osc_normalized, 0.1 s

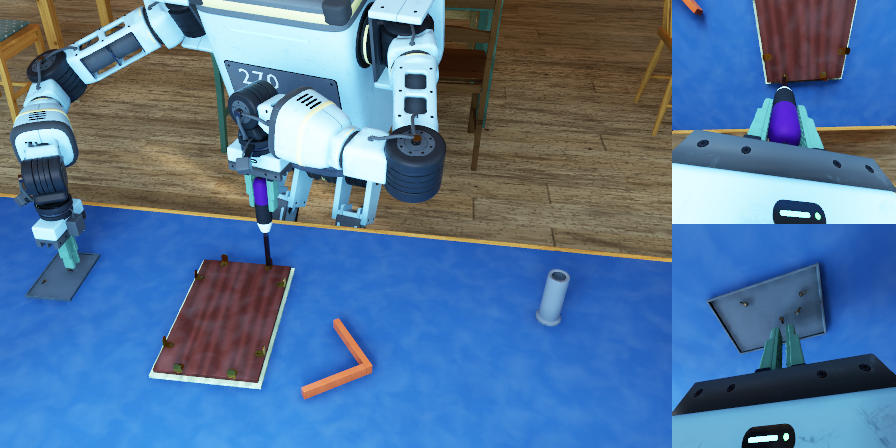R 485 -309 35, 0 0 -100, -97 -25 0, 7. L 316 67 183, -2 0 -100, 0 -100 0, 32. Base. Camera 1200 628 878, -74 -34 -59, -42 91 0

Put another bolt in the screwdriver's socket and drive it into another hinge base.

[0.000, 0.000, 0.000, 0.000, 0.000, 0.000, 0.84, 0.008, -0.003, 0.000, 0.000, 0.000, 0.000, 1.00, 0.000, 0.000, 0.000]
